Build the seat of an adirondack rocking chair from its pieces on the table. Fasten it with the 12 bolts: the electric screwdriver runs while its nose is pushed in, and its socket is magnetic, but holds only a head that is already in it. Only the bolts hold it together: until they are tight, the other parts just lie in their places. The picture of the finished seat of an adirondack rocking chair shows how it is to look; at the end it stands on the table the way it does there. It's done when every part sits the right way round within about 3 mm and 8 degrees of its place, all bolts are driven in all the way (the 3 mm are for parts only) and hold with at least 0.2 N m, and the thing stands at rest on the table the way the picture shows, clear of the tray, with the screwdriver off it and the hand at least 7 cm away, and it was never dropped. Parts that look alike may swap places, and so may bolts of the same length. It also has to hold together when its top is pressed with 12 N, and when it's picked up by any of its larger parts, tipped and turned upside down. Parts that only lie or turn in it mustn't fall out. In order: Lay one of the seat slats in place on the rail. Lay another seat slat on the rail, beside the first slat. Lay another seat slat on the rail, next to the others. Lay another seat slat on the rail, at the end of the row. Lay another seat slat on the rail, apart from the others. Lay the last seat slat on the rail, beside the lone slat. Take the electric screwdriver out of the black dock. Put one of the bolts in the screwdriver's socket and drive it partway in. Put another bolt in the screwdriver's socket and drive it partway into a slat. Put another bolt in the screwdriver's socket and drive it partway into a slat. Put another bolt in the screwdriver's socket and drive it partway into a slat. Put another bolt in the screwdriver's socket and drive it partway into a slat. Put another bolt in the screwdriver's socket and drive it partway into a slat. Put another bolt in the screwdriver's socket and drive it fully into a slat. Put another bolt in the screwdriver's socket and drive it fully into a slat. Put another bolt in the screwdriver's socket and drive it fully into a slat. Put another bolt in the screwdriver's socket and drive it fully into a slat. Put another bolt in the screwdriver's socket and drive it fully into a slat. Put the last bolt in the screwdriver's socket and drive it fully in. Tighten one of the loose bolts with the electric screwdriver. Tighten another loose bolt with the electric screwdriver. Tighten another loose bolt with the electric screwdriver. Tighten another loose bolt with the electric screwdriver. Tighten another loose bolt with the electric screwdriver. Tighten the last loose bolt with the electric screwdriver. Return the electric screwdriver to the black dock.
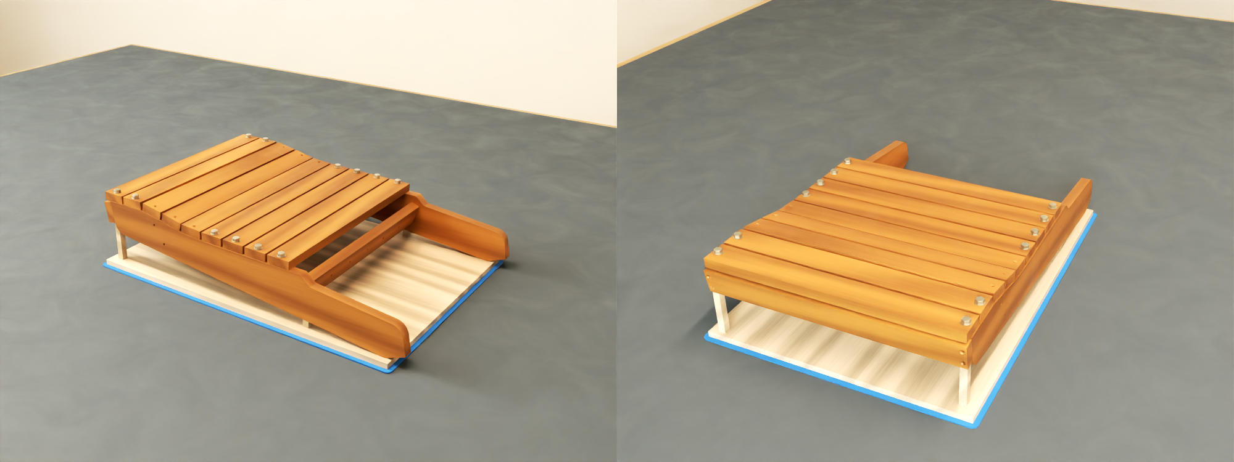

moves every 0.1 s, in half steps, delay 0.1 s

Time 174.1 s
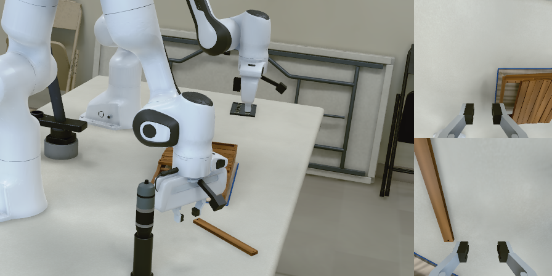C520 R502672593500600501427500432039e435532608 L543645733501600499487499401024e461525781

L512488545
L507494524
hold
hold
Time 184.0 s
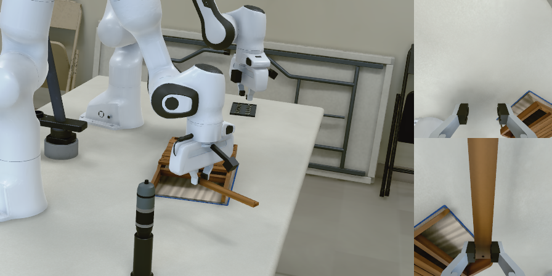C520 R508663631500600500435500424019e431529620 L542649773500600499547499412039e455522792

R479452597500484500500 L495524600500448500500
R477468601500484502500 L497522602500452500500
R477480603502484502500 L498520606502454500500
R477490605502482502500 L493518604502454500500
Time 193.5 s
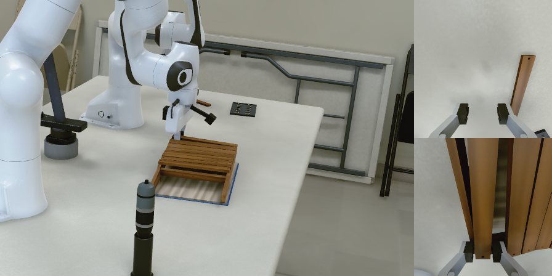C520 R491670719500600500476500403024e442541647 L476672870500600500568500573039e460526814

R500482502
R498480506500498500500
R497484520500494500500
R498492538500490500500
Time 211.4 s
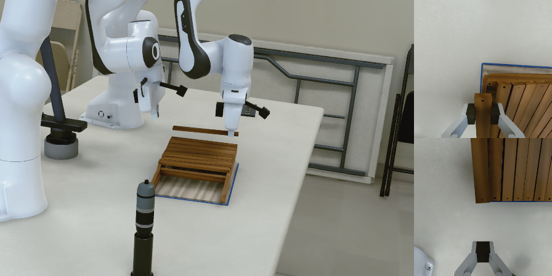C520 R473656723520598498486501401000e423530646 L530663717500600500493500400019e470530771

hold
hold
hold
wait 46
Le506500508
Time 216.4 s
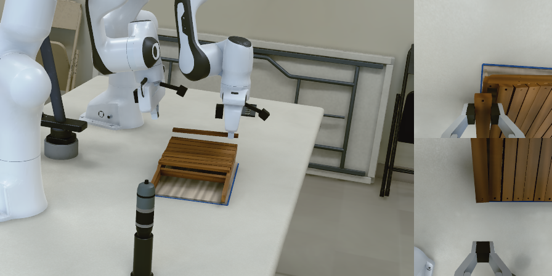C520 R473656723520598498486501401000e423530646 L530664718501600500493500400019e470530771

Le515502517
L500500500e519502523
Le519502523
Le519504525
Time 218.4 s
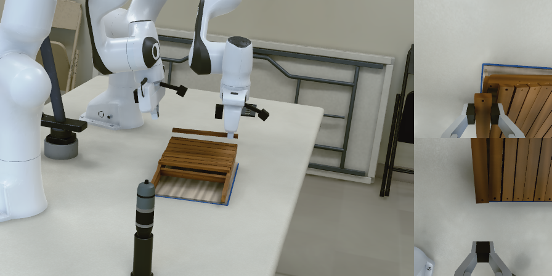C520 R473656723521598498486501401000e423530646 L530665718500600500493500400019e497546807

R540510494 L498516504
R548512494 L498514502
R552512493 L500512500498500500500
R548518494 L500510498
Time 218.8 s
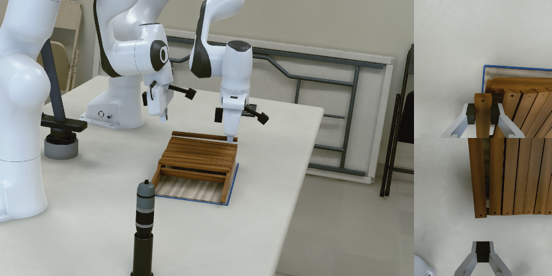C520 R481658722520598498486501401000e428532647 L530668718500600500493500400019e499548807

R542524494 L500508498
R530530496500500498500 L498506496
R516532497
R504528500 L500502498
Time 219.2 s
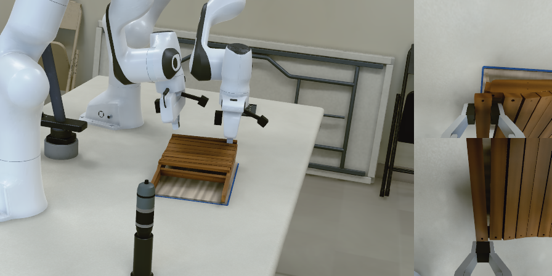C520 R490663720520598497486500401000e434536649 L530670718500600500493500400019e500549807

R500516500
R498508500
R500504500
R500504500
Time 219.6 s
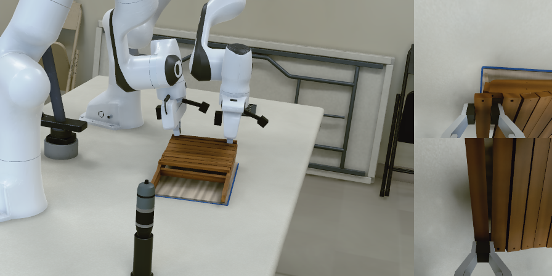C520 R490667720521598498486501401000e436538651 L530670718500600499493499400019e500549807

hold
R500502500
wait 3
L500504500500500500514
L500504500500500500504
hold
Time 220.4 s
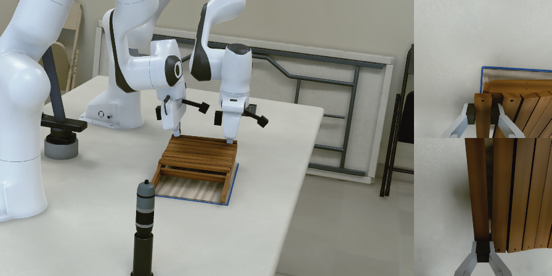C520 R490668720521598498486501401000e436539651 L530670718500600499493499400019e500549807

hold
hold
hold
hold
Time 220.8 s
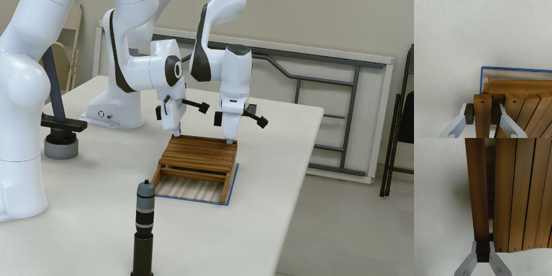C520 R490668720521598498486501401000e436539651 L530670718500600499493499400023e500549806

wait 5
L500496500
L500490502
L500484504
L502480506
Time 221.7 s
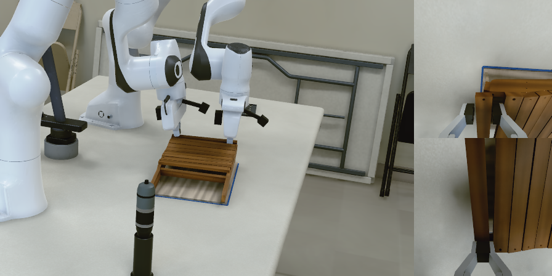C520 R490668720521598498486501401000e436539651 L530669718500600499493499400023e500548807

L507482514500502500500
L514490531502506500500
L516502541502508500500
L516514539500506500500
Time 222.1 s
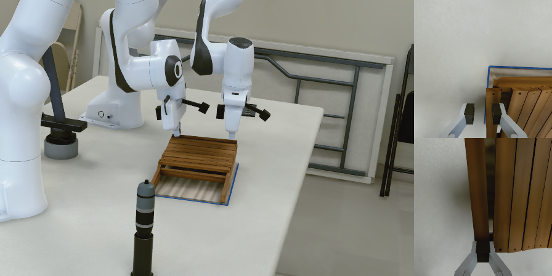C520 R490668720521598498486501401000e436539651 L532666723501600500490500401023e497546810

L509518526500504502500
L504516506500502502500
L499510488
L497504482
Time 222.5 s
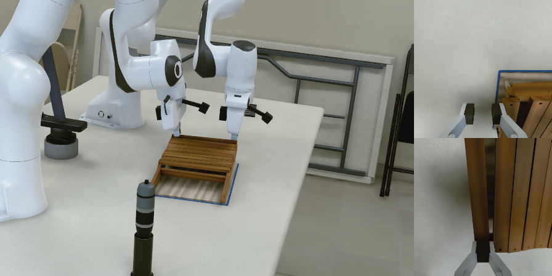C520 R490668720521598498486501401000e436539651 L534669726500600500487500401023e497547812

L497500482
L497500486
L500500492
hold
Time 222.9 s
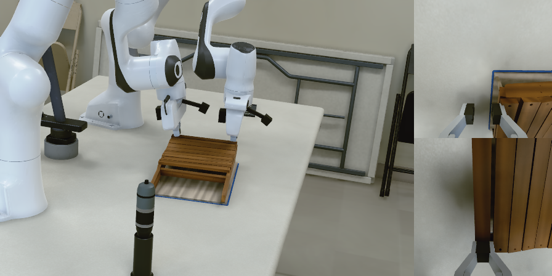C520 R490668720521598498486501401000e436539651 L533669723500600500487500401023e499548810

hold
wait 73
R500498500 L500496500e500502506
R500488500 L500488504
R500474496500500500540 L501478516500496500486
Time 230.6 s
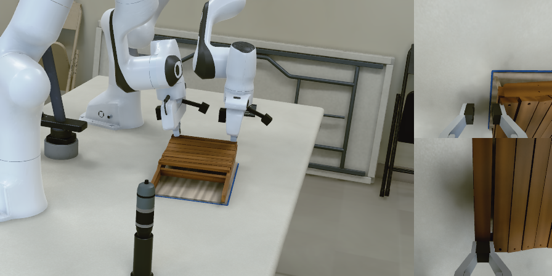C520 R490667720521598497486500401000e436538651 L533669723500600500487500401023e499548810

R501458478500500502540 L506470536500486500500
R502454454500500502540 L511472558500472500500
R506460428500500502540 L512486575500454500500
R505472408500500504540 L512500585500444500500
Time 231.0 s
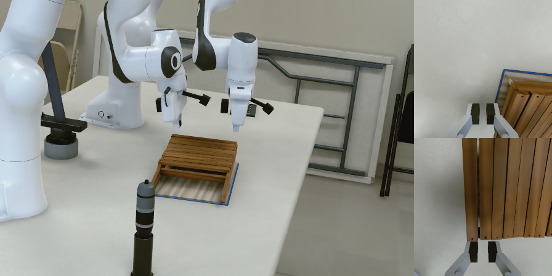C520 R490659713520598498486501401020e431533645 L535663732501600500503500400009e492543815

R505476398500500506532 L513506587500440500500
R505476398 L515504587500438500500
R509474395500502504500 L515504589500440500500e463482516
R511474395500502506500 L513504591500440502500
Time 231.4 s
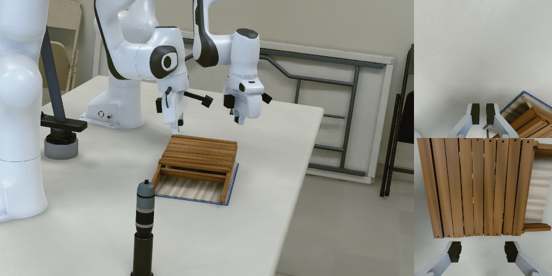C520 R491653692518598498487501401060e422527635 L538664751501600500547499412009e482537818

R513474395 L511504590502440502500
R515476395498500504500 L513504587502440500500
R519474397498500504500 L515504587500440500500
R523472399498502504500 L515504589500440500500
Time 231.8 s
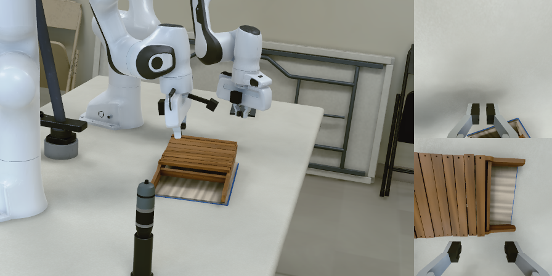C520 R494648669515599499487501401060e411523629 L541665771500600500582500442009e475534820

R527472398498502504500 L513504589502440500500
R527474398500502504500 L511502588502442500500
R527476396500502504500 L513502587502442500500
R523476397498500504500 L515502589502440500500e489500513
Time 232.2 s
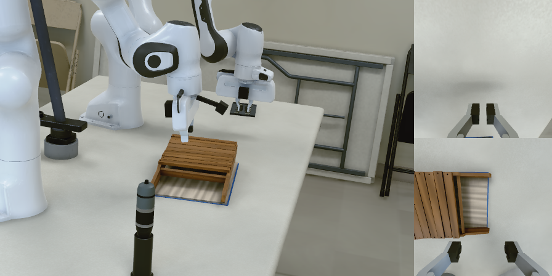C520 R499642647512599500486501401060e404521624 L543666790500600500599500485009e470532820

R517476397498500504500 L515502587500440500500
R509478395 L513504587500440500500
R503480396500502504500 L515502587502440500500
R501480396 L517500589502440500500
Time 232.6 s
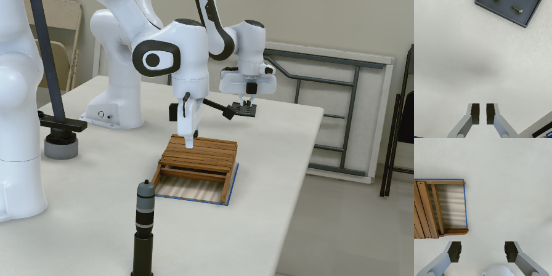C520 R502637625510600500487501401060e401521620 L547666810500600500595500531009e468532824

R494478394498502504500 L513504589502440500500
R488478394 L511506590502440500500
R487478397500500504500 L511504590502440500500
R483478401500500504500 L513502587500442500500
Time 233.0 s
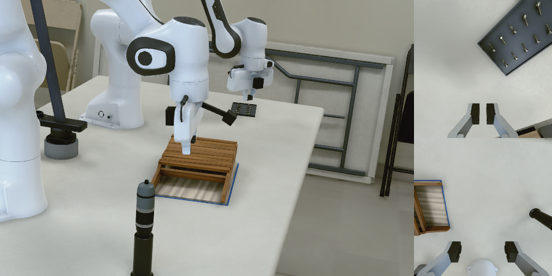C520 R500633602507600500486501401060e397521617 L550667829500600500571500570009e469534827

R477474403498502504500 L513502587500442500500e501516528
R473474403498502504500 L512502585502442500500
R469478403500500504500 L510502576502448500500
R465480402500500504500 L509502560502458500500
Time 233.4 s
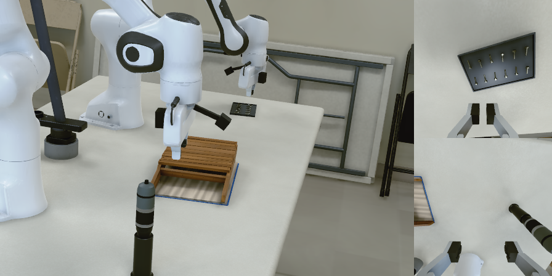C520 R495628581504600500486501401060e393521615 L552667848499600500534501594009e469537832

R463478404 L506502544502472500500
R465476408498502504500 L503500524502484500500
R470478417 L501498510
R476484431500500504500
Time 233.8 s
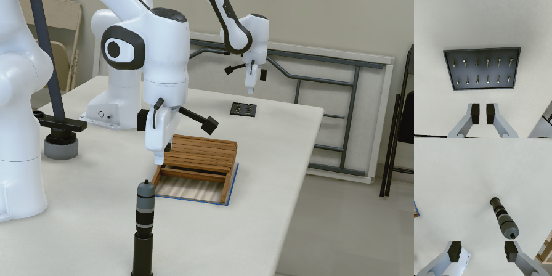C520 R487623561502600500486501401060e391521613 L554668856499600500515500599009e470538834

R483488451 L500500500500500500500
R490492470
R495498488
R500500498
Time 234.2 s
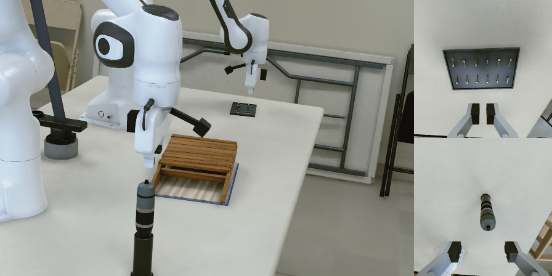C520 R483620551501600501487501401060e392521612 L554668856499600500514500599009e470538834

R500500500
hold
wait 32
R500502500 L500502500
R498508498 L496508496
